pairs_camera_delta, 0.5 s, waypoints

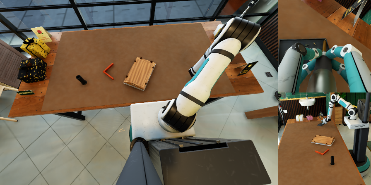R 614 -189 917, 78 -14 61, 12 99 7, 21, tips 0 -22 144, 17 -7 141, 10 13 140, -11 14 142, -19 -7 143. Base. Camera 836, 0 -38 -92

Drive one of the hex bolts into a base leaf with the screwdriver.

position x=+1 y=+0 z=+0 rotation rx=+0.1 ry=-0.2 rz=+0.0 grip=-15 thumb thumb_x=-3 thumb_y=+19 thumb_z=-11 index index_x=-22 index_y=+5 index_z=-16 middle middle_x=-11 middle_y=-15 middle_z=-14 ring ring_x=+13 ring_y=-21 ring_z=-18 little little_x=+29 little_y=+5 little_z=-19 | base forward=+0 left=+0 turn_left=+0.0
